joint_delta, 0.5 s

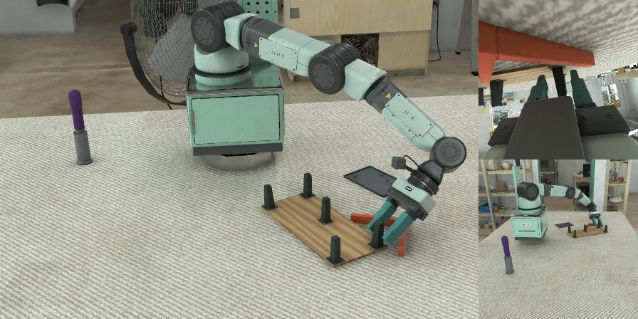R joints -47 92 7 32 -54 85 -50, 509 304 37, 35 -70 -63, 89 45 -1, 42. Camera 1819 -7 840, -91 0 -42, 3 100 -4

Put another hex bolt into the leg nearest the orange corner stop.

R493477502516504510498500
